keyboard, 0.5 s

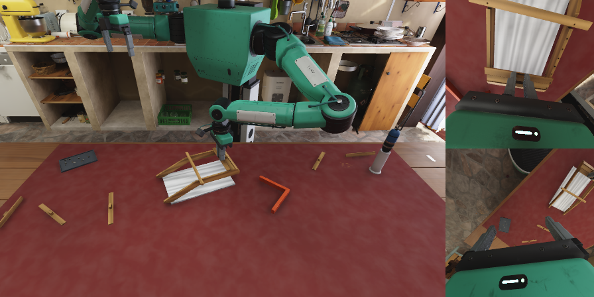R -385 237 934, 0 100 0, 85 0 -52, 110. L -3 596 752, -1 100 0, -41 0 91, 17. Base. Camera 700, 0 60 80, 100 -1 0

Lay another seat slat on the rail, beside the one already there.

L> d1 f8 x9
